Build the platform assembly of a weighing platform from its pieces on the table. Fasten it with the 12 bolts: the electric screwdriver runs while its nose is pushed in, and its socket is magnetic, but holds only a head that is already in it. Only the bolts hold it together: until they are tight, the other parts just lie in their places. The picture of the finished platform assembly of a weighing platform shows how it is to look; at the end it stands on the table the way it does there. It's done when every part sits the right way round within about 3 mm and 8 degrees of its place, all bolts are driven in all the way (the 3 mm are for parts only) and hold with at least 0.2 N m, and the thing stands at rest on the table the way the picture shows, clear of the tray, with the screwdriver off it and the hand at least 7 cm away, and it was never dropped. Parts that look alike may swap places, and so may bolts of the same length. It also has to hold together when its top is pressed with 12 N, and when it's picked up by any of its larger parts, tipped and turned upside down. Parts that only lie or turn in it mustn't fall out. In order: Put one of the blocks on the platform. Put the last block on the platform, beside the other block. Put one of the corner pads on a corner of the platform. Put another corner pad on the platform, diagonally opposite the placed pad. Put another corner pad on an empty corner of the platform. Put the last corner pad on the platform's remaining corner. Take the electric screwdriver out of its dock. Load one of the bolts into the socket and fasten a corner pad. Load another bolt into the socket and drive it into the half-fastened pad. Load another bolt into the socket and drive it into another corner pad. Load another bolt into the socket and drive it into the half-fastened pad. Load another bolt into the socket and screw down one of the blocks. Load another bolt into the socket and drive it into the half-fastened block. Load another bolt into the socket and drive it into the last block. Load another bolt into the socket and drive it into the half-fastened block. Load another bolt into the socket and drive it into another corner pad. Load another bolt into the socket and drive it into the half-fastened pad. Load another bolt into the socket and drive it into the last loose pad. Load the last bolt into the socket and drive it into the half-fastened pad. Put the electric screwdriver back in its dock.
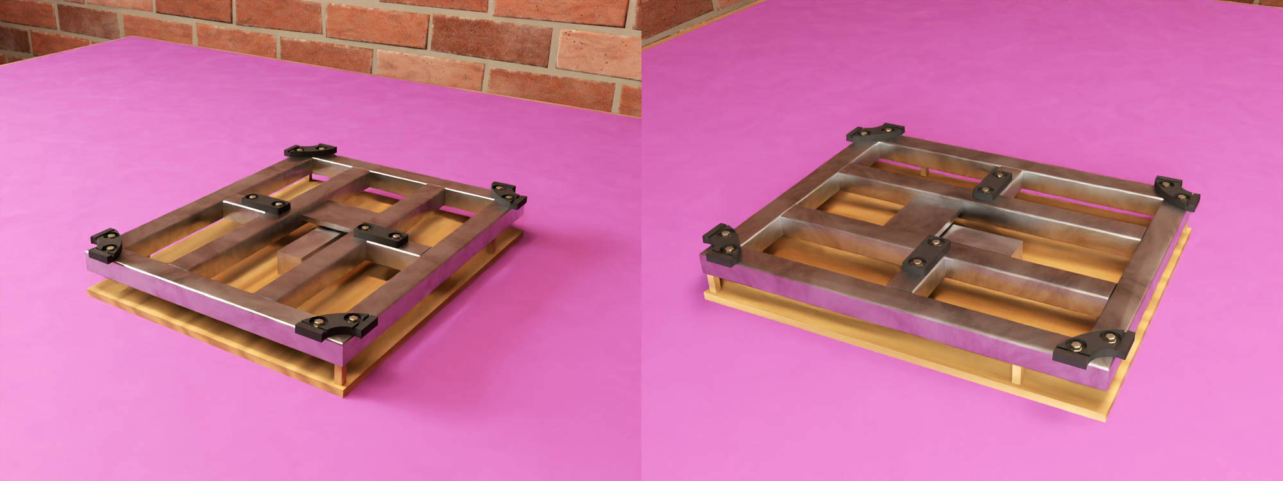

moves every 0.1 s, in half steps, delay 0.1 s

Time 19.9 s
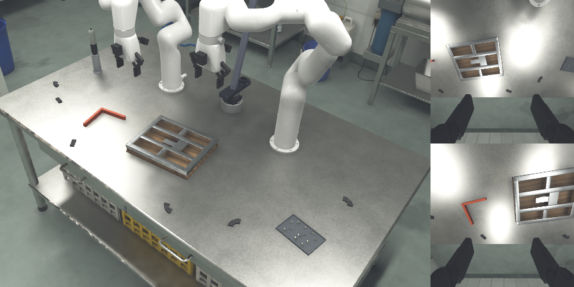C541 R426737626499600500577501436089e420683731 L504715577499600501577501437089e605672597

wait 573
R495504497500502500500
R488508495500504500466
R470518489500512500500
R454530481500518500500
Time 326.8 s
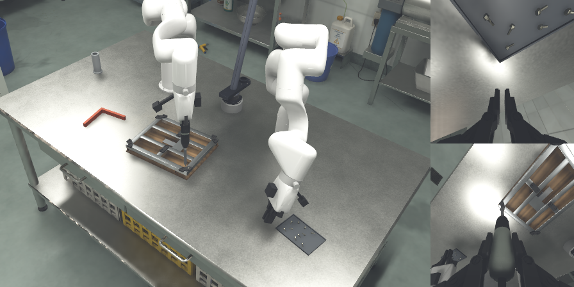C541 R483749555501600499485501599031e465691659 L558795492467591477527486405008e574674584

L554506494508434514500
L548508496505440513500
L541508498505448511500
L527506499503464510500
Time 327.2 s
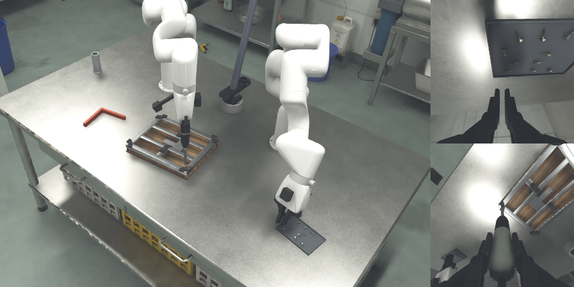C541 R483749555501600499485501599031e464691659 L570797491472590467570496429008e574674584

L516504498502480506500
L506502498501490502500
hold
hold
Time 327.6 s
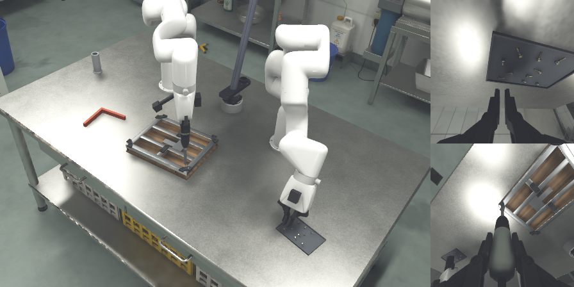C541 R483749555501600499485501599031e464691659 L574798491474589463583501444008e574674583

hold
hold
hold
hold
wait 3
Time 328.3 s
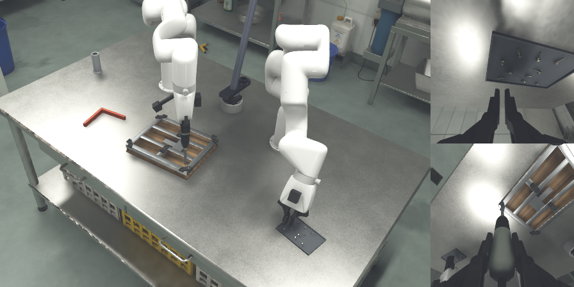C541 R483749555501600499485501599031e465691659 L574798491474589463583501444008e574674583

hold
hold
hold
hold
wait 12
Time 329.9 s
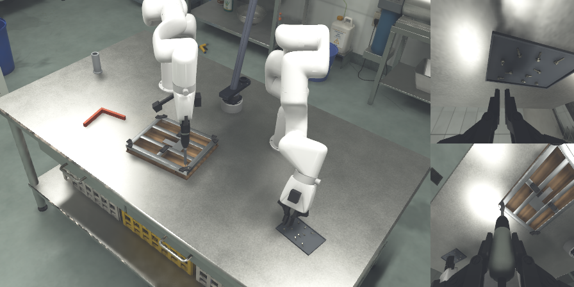C541 R483749555501600499485501599031e465691659 L574798491474589463583501444008e574674583

hold
hold
hold
hold
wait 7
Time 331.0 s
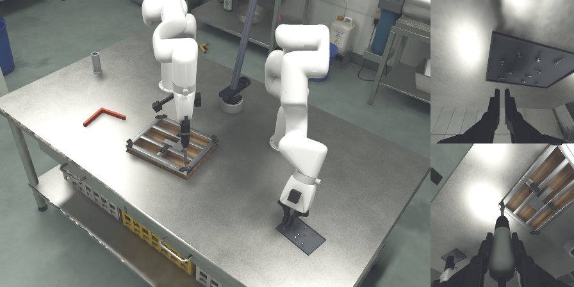C541 R483749555501600499485501599031e465691659 L574798491474589463583501444008e574674583

hold
hold
hold
hold
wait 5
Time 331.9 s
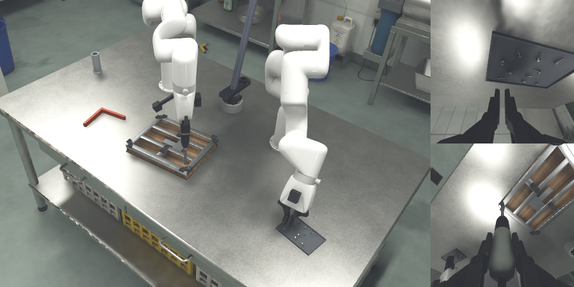C541 R483749555501600499485501599031e465691659 L574798491474589463583501444008e574674583

hold
hold
hold
hold
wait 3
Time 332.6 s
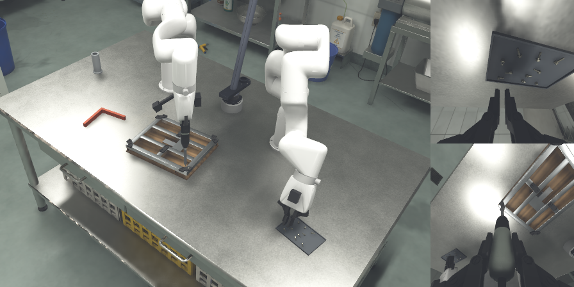C541 R483749555501600499485501599031e465691659 L574798491474589463583501444008e574674583

hold
hold
hold
hold
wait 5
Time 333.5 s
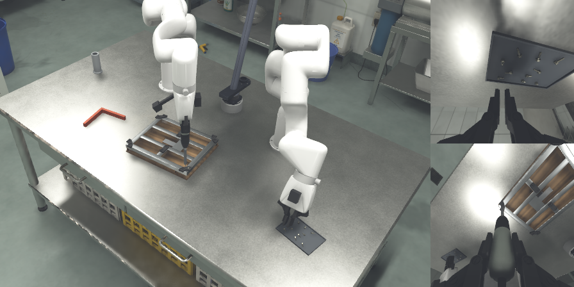C541 R483749555501600499485501599031e465691659 L574798491474589463583501444008e574674583

hold
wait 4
R498498501
R494504500 L503504505500502500500
R487510499 L510508514
